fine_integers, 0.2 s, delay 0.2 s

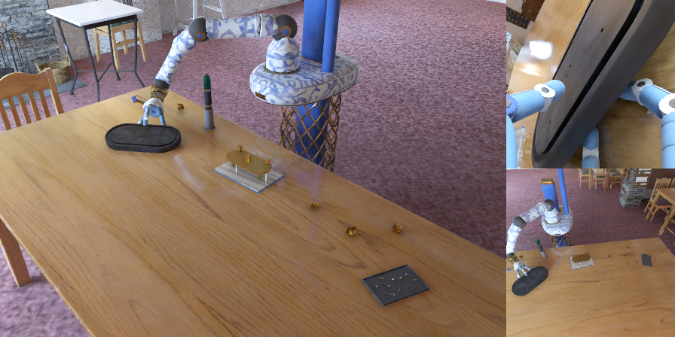R 600 -247 29, 70 57 -42, -33 -26 -91, 58, tips 0 -37 146, 32 18 147, -32 18 147. Base. Camera 1458 1300 933, -58 -61 -54, -73 69 0
60011,-24743,2944,-18509,8827,-5615,5795,0,-3725,14637,3184,1843,14672,-3193,1847,14669,0,0,0

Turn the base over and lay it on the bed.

61176,-23940,2995,-18516,8833,-5623,5833,0,-3735,14635,3209,1866,14679,-3215,1867,14676,-6,-21,0
